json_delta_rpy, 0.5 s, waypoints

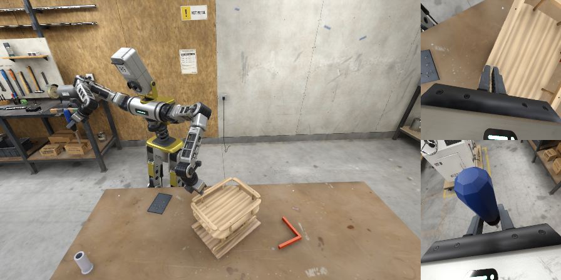R 403 -305 438, 43 -67 -60, -84 -54 0, 32. L 305 559 219, -39 6 -92, 14 99 0, 6. Base. Camera 880 1003 944, -72 -47 -51, -52 85 -4

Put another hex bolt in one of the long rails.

{"right": {"position": {"x": -0.6, "y": 0.2, "z": 0.9}, "rotation": {"roll": -0.1, "pitch": -0.1, "yaw": 0.0}, "grip": 0.20}, "left": {"position": {"x": -1.3, "y": -0.8, "z": -6.0}, "rotation": {"roll": 0.0, "pitch": -0.2, "yaw": 0.0}, "grip": 0.00}}
